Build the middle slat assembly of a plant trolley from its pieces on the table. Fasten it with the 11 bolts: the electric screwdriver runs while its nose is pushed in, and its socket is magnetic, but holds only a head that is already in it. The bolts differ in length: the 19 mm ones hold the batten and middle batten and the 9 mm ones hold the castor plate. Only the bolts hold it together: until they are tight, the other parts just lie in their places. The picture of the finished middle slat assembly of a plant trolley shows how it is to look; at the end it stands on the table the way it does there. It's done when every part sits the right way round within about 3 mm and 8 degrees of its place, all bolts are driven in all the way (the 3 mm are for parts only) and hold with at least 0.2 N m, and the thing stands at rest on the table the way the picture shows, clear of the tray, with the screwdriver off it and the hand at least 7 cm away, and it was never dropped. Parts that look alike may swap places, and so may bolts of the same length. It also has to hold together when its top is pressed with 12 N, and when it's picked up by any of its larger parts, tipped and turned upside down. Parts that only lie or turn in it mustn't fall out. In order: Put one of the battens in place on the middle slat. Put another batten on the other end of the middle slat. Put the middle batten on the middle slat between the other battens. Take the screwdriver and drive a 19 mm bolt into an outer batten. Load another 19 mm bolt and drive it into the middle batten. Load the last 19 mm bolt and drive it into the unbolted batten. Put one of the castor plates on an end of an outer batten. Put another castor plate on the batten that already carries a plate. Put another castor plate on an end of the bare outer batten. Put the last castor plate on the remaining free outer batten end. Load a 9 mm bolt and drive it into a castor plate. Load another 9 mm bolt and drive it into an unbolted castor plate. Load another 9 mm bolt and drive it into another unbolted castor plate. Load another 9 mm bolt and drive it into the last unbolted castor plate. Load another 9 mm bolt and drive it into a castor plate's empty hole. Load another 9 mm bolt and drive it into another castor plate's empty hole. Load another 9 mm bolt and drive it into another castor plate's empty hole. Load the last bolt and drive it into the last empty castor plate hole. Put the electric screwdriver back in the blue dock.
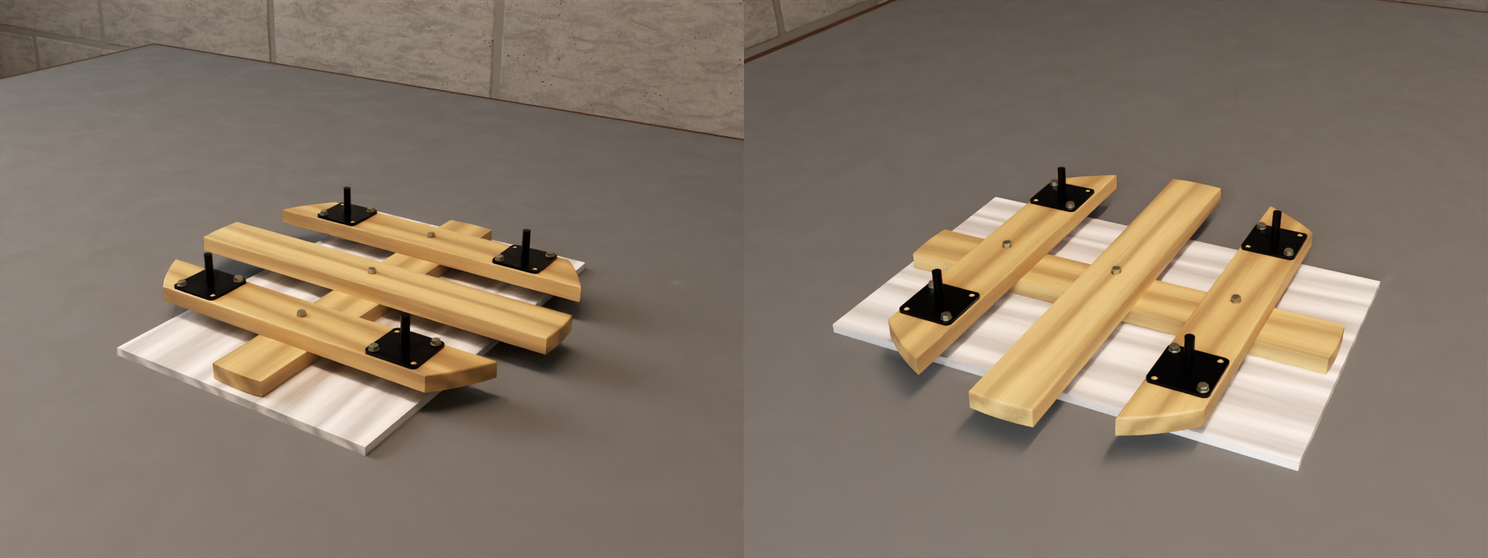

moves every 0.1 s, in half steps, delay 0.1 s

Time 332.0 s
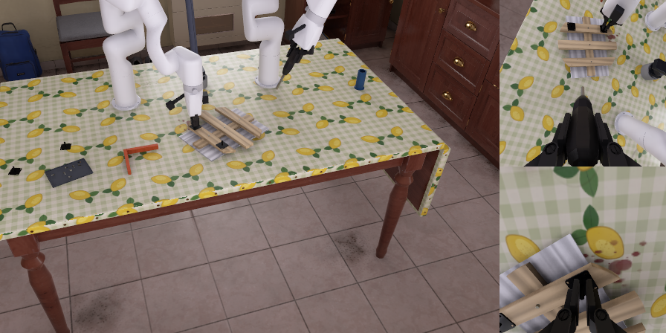C541 R453789653500600500477500597013e385661696 L548724672461592496440478577031e528661771

hold
R503498499
R501486498
R498472499
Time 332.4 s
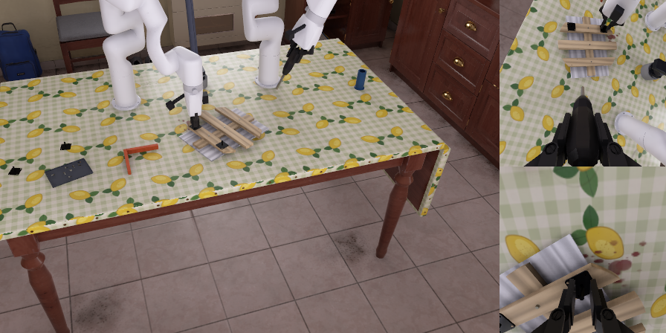C541 R453788653500600500477500597020e385661697 L548724672461592496440478577031e527661771

R492446493
R478432485500498500505
R454442460498494499500
R426472441499492502500
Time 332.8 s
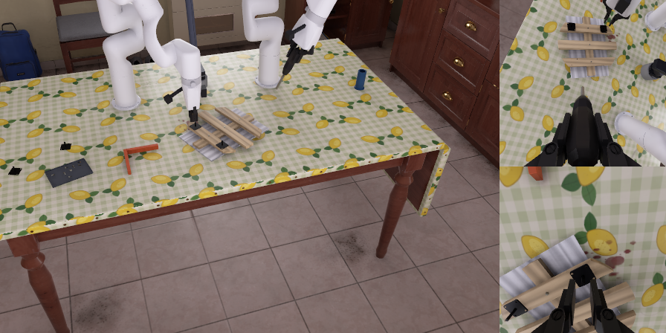C541 R450777650500600499476501597020e377660704 L548724672461592496440478577031e528661771

R413494429501492503500
R412502425502490501497
R411508430502490501500
R408506432500490500500
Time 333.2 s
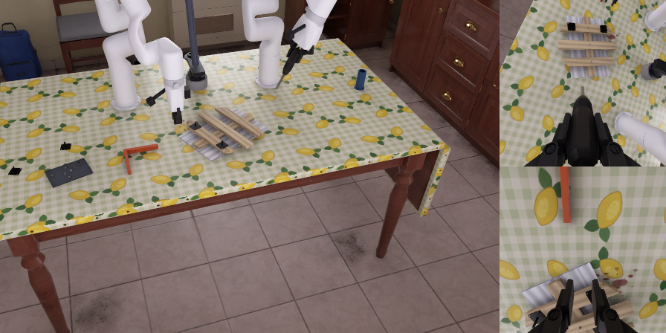C541 R433776636500600500469500595025e374660704 L548724672461592495440478577031e528661771

R407500435498490499500
R398500439497490501500
R395502448499490502500
R392504458500490500500
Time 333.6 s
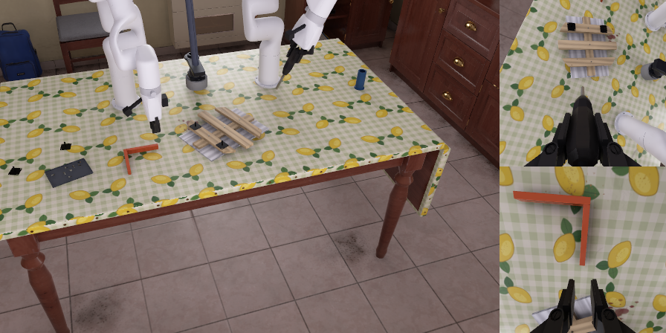C541 R415776624500600500463500593021e372660704 L548724672461592495440478577031e528661771

R385506466500490500500
R383506478500490500500
R384506489499490502500
R388506497499490502500
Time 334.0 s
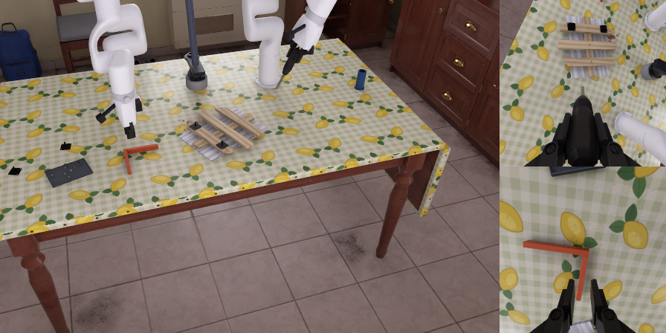C541 R393777618500600500456500590021e370660704 L548724672461592495440478577031e528661771

R390504503499490502500
R385502506500490500500
R387502513500490500500
R387508519500490500500
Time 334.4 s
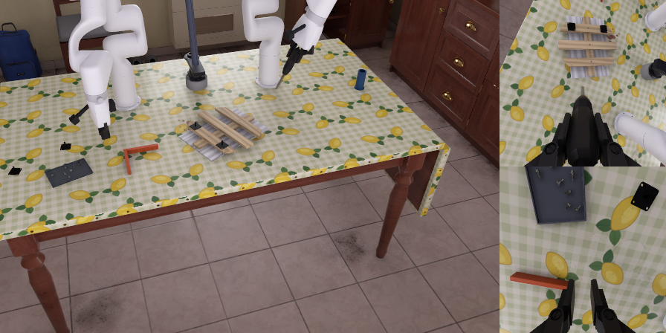C541 R366778618500600500449500586021e367660707 L548724672461592495440478577031e528661771

R382508522499492502500
R386510523499490502500
R395510522500490500500
R403514522500492500500
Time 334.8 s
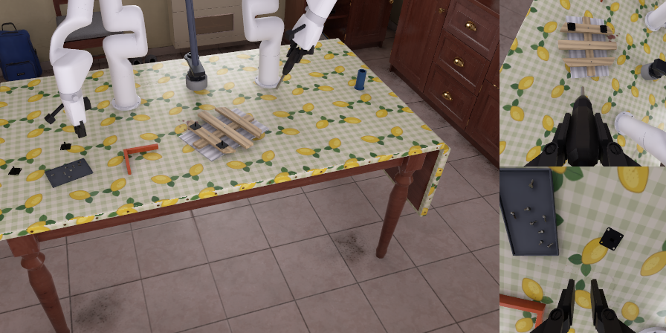C541 R343780623500600500443500582021e365660706 L548724672461592495440478577031e528661771

R428530517499494502500
R456546514
R481546509
R492532504
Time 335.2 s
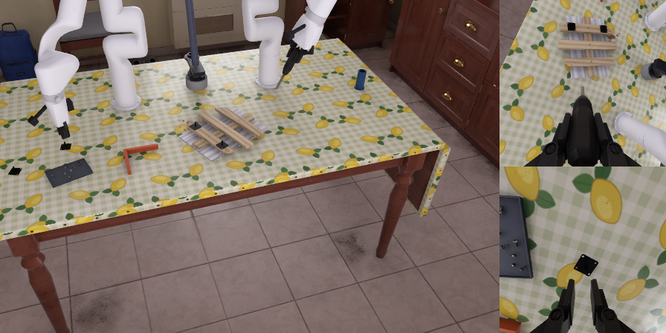C541 R331785626500600500440500580021e366660700 L548724672461592495440478577031e527661771

R500520500
R500514500500500500500
hold
hold
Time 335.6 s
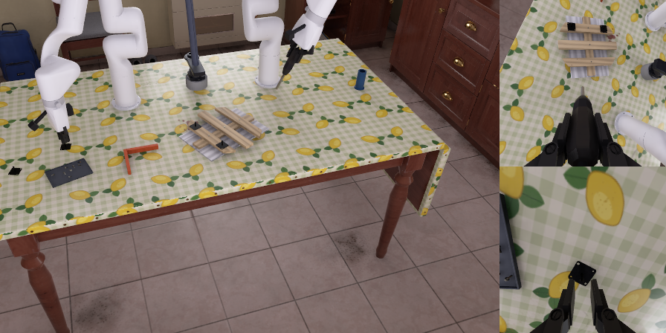C541 R329790626500600500440500580021e367661694 L548724672461592496440478577031e527661771

hold
hold
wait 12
R500506500
R500516500
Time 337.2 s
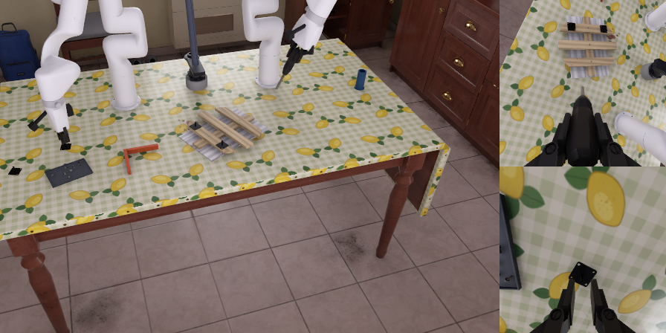C541 R329790626500600500440500580021e367661694 L548724672461592496440478577031e528661771

R500522500
R501522498
R501518498
R500512500500500500478
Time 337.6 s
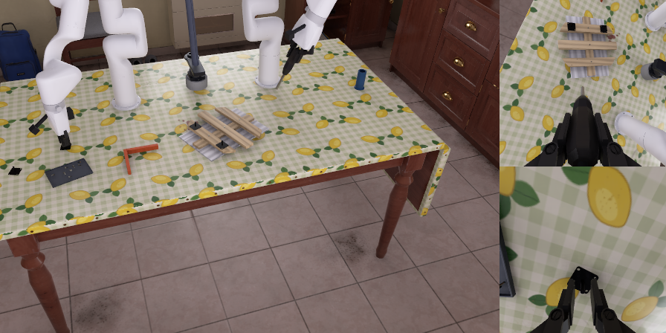C541 R329795626500600500440500580021e368661690 L548724672461592496440478577031e527661771

R500506500
hold
hold
hold
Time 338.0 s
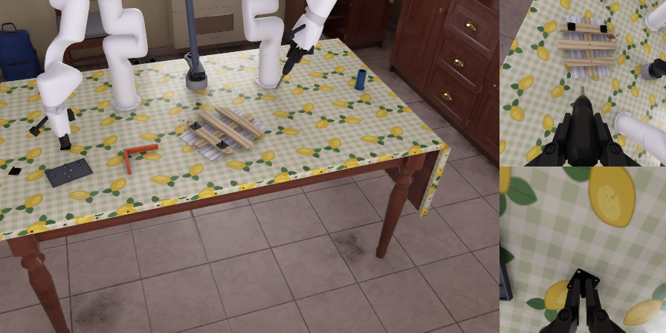C541 R329796626500600500440500580005e368662687 L548724672461592496440478577031e528661771

hold
hold
hold
hold
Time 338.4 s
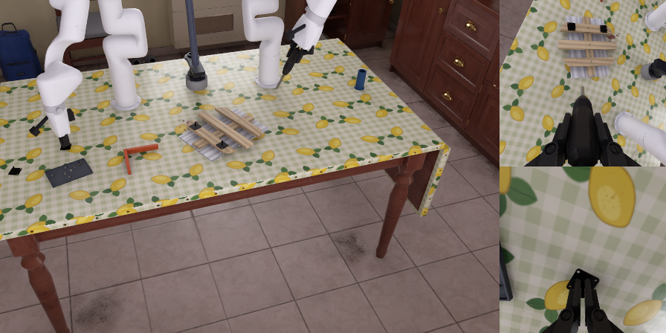C541 R329796626500600500440500580004e368662688 L548724672461592496440478577031e528661771

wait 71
R497488501
R498472499
R507446498500498500500
R521426498
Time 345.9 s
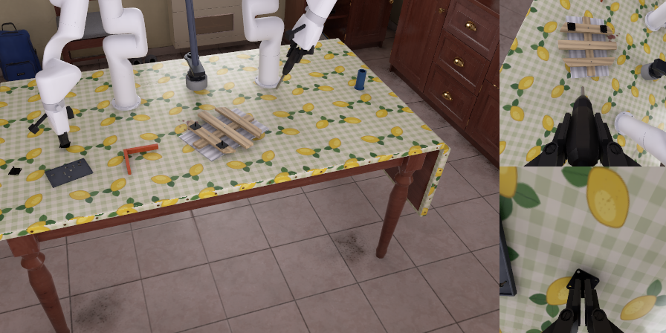C541 R329792626500600500440500580004e367661691 L548724672461592496440478577031e528661771

R546424500500496500500
R575434500500492500500
R597452503503490499500
R603460505503490499500
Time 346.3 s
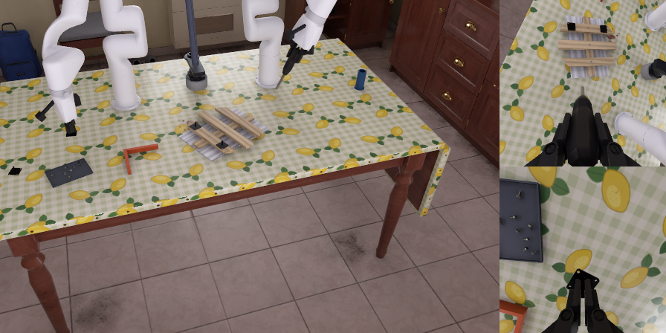C541 R341778626499600499437500577004e364660710 L548724672461592496440478577031e528661771

R611466507503490499500
R613472508500488500500
R612472503501488498500
R615474502501488498500
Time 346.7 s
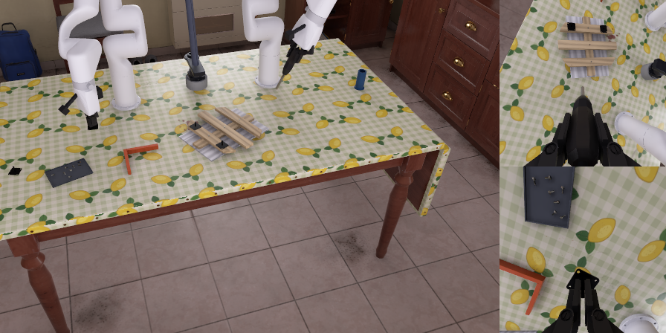C541 R363771627499600499431500572004e364662721 L548724672461592496440478577031e528661771

R617472501501490498500
R618474505500490500500
R617474507501488498500
R614476510501488498500
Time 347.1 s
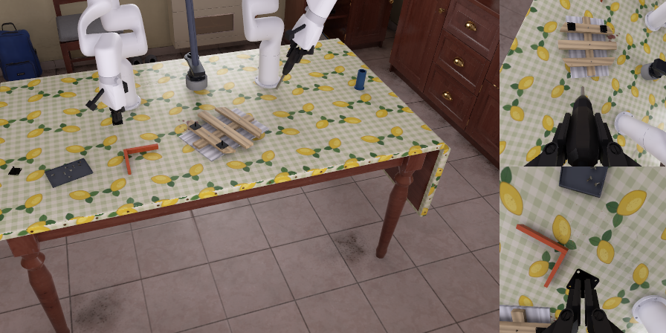C541 R386766628499600499426500567004e363663723 L548724672461592496440478577031e528661771

R613480514501488498500
R611486520501488498500
R607490527501488498500
R609492532500488500500
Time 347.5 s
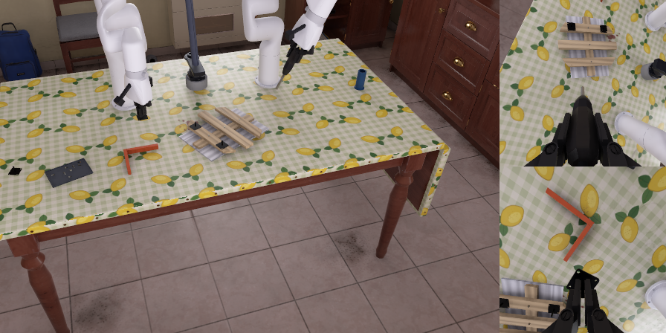C541 R409762632500600499420500561004e363662720 L548724672461592496440478577031e527661771

R606494535500488500500
R609498540503486499500
R602502549501488498500
R598506556501488498500
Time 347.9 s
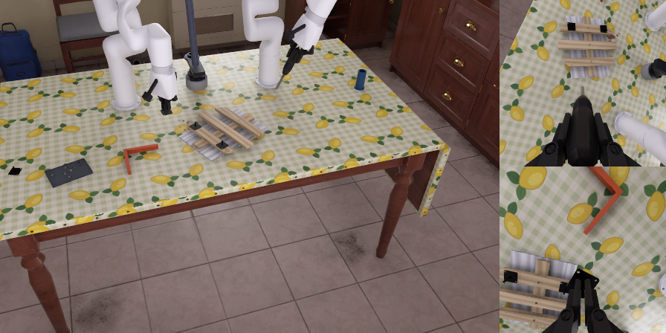C541 R431761639500600500415500553004e367661716 L548724672461592496440478577031e527661771

R592510560500488500500
R588514559500486500500
R586520567501486498500
R586524573501488498500
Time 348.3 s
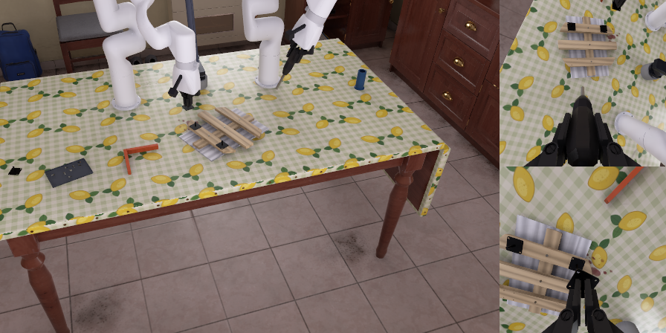C541 R450764651499600500411499545004e372660711 L548724672461592496440478577031e527661771

R585526577501488498500
R584524574498488499500
R583524570501488498500
R585528570500488500500
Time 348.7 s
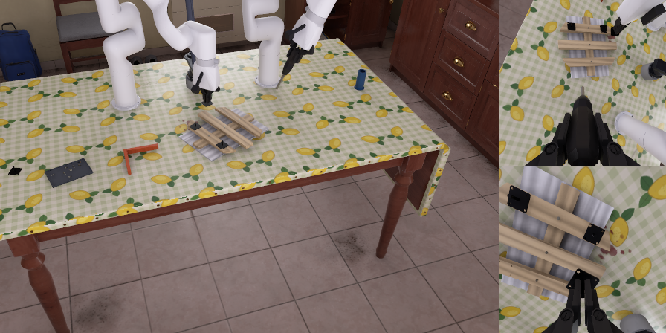C541 R467769667500600500407500538004e379660705 L548724672461592496440478577031e527661771

R575538561500488500500
R565546554501490498500
R543556536501494498500
R523558520
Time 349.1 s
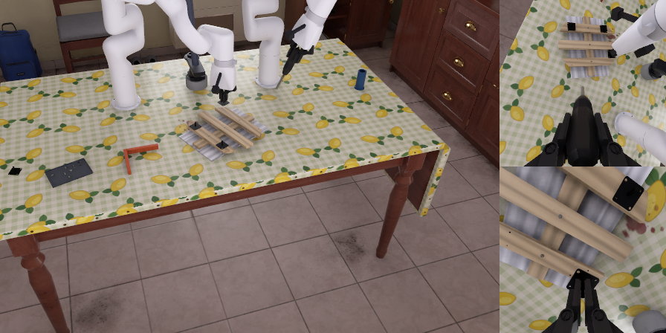C541 R482777679499600500405499530004e391662697 L548724672461592496440478577031e527661771

R506548506
R500534500
R501518498
R496514499
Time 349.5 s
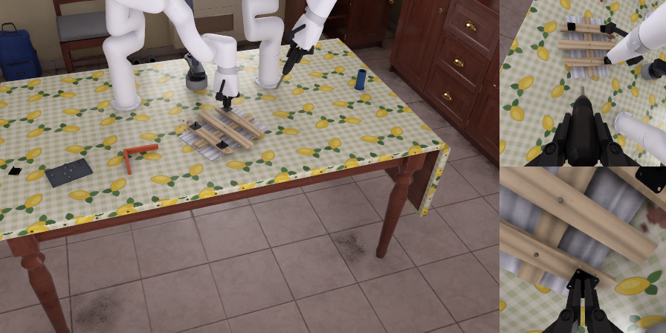C541 R484786681500600500405500530004e398665693 L548724672461592495440478577031e527661771

hold
hold
hold
hold
R500500500
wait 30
R500502500
R499504502
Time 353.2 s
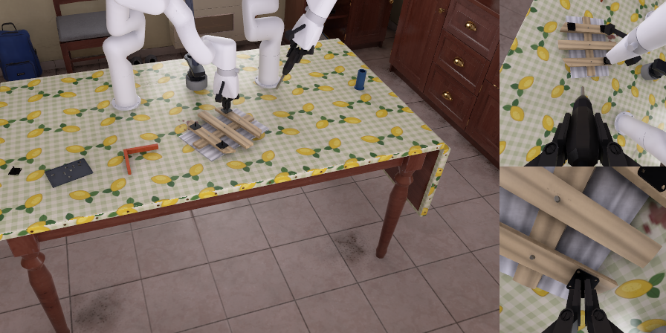C541 R484787681500600500405500530004e399665692 L548724672461592496440478577031e528661771

R499506502
R499506502
R498508499
R498508499
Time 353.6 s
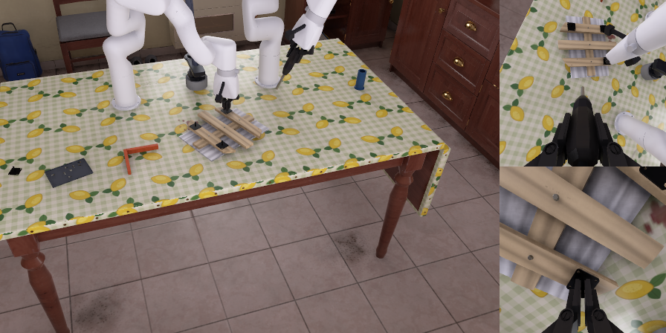C541 R484788681500600500405500530004e399665692 L548724672461592496440478577031e528661771

hold
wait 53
R498504499500500500514
hold
hold
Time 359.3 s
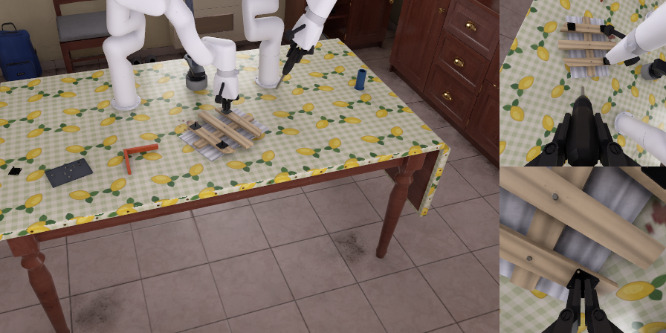C541 R483789681500600500405500530008e399665692 L548724672461592496440478577031e528661771

hold
hold
hold
R502496501
R500486500
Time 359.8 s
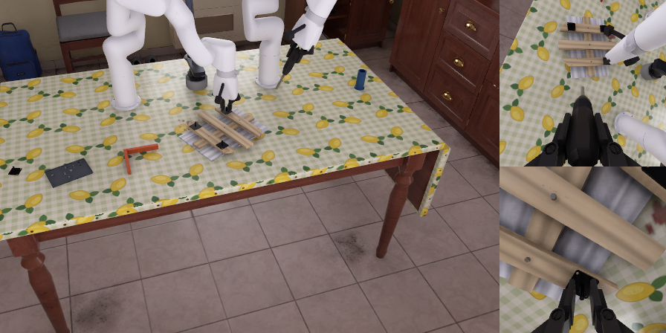C541 R483789681500600500405500530020e400666692 L548724672461592496440478577031e528661771

R499470497
R492446491500496500500
R481430481500492500505
R452444458500486500500
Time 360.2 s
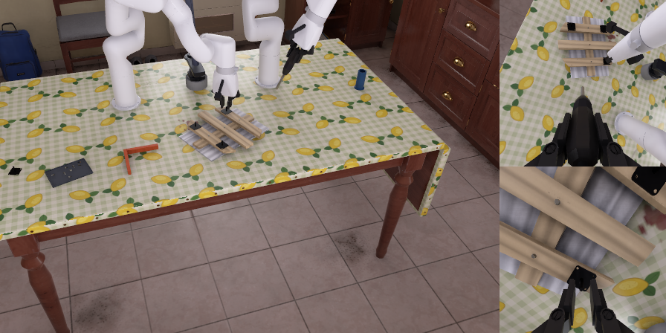C541 R482781680501600500404501528020e393663696 L548724672461592496440478577031e527661771

R423472438499480502500
R412494426501476503500
R414500427500474500496
R411506424500476500500
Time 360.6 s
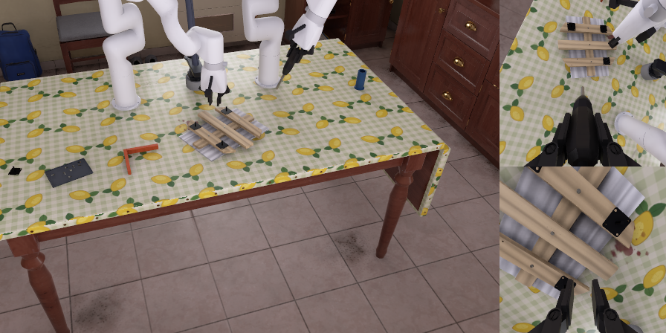C541 R470775670500600500401500516025e384660701 L548724672461592496440478577031e528661771

R409506423500476500500
R409500423500474500500
R410498426499474502500
R414496425499474502500
